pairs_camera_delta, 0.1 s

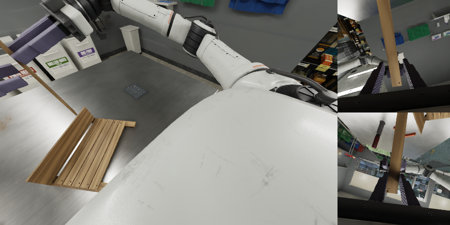R -356 -141 268, -67 73 -16, 74 62 -28, 30. L -393 -93 285, 66 -58 47, -74 -62 28, 50. Base. Head -49 51. Camera 502, 0 -63 -78

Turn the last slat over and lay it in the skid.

R: position x=-3 y=+3 z=-2 rotation rx=+0.0 ry=-0.1 rz=+0.1 grip=-10 | L: position x=-2 y=+3 z=-2 rotation rx=+0.0 ry=-0.2 rz=-0.3
